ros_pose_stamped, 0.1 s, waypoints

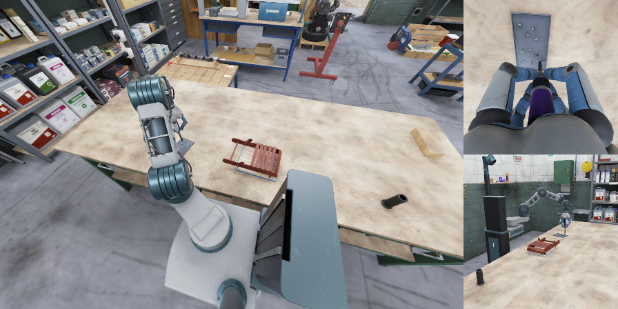R 447 -471 116, 0 1 -100, 58 -81 -1, 22, tips 0 -21 156, 21 0 156, 0 20 156, -20 0 155. Base. Head -75 54. Camera -41 92 778, 15 -57 -81, -97 -26 0
pose: {position: {x: 0.4466, y: -0.4713, z: 0.1159}, orientation: {x: -0.952, y: -0.305, z: -0.004, w: 0.006}}
gripper: {position: 0.0219}
thumb: {thumb_x: 0.0000, thumb_y: -0.0206, thumb_z: 0.1557}
index: {index_x: 0.0208, index_y: 0.0000, index_z: 0.1559}
middle: {middle_x: 0.0000, middle_y: 0.0203, middle_z: 0.1557}
ring: {ring_x: -0.0203, ring_y: 0.0000, ring_z: 0.1548}
base: {forward: 0.0000, left: 0.0000, turn_left: 0.000}
head: {pan: -1.310, tilt: 0.942}

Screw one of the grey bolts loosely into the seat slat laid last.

pose: {position: {x: 0.4529, y: -0.4717, z: 0.1199}, orientation: {x: -0.951, y: -0.308, z: -0.005, w: 0.002}}
gripper: {position: 0.0072}
thumb: {thumb_x: 0.0010, thumb_y: 0.0033, thumb_z: 0.1427}
index: {index_x: -0.0192, index_y: -0.0090, index_z: 0.1254}
middle: {middle_x: 0.0030, middle_y: -0.0117, middle_z: 0.1337}
ring: {ring_x: 0.0166, ring_y: -0.0080, ring_z: 0.1278}
base: {forward: -0.0002, left: 0.0000, turn_left: 0.000}
head: {pan: -1.302, tilt: 0.940}
